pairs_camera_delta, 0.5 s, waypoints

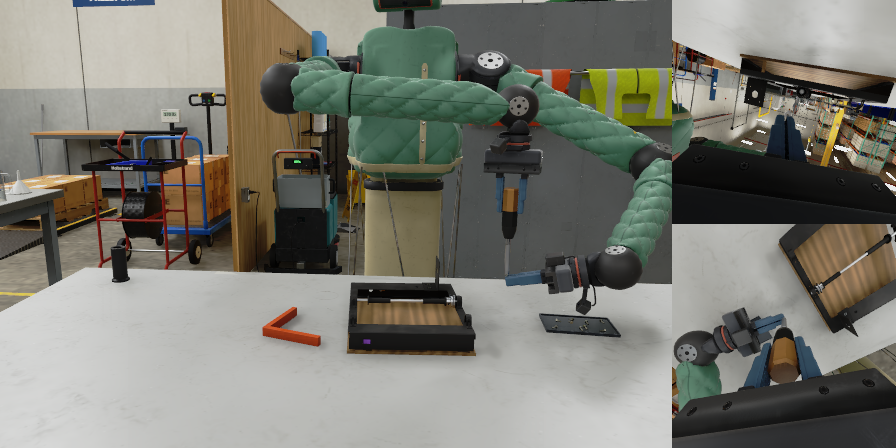R 369 -36 1150, 0 98 20, -90 -8 42, 31. L 381 122 1179, -90 16 39, -36 19 -91, 2. Camera 475, 0 -98 -21

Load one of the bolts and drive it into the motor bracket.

R: position x=+1 y=+0 z=+0 rotation rx=+0.3 ry=-42.1 rz=-8.6 grip=-10 | L: position x=+0 y=-1 z=+0 rotation rx=+0.1 ry=-0.1 rz=+0.1 grip=-2
